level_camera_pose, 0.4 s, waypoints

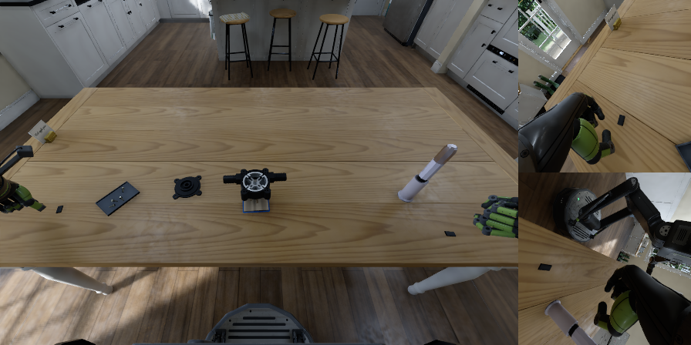R 532 451 262, -44 54 72, -70 30 -65, 10, tips 18 29 106, 18 65 108, 6 43 74, -10 41 66, -21 39 59. L -649 541 322, 18 98 -3, 88 -17 -44, 10, tips 17 -29 107, 18 -65 108, 7 -43 74, -10 -41 66, -22 -39 59. Base. Head 0 50. Camera 599, 0 77 64, 100 0 0
R633613316456554572430530435010t500500500i500500500m500500500r500500500l500500500 L338635330518598497588483456010t500500500i500500500m500500500r500500500l500500500 B500500500 E500500

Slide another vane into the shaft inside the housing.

Rm500500499 L339637332506598520600494498010l500500499
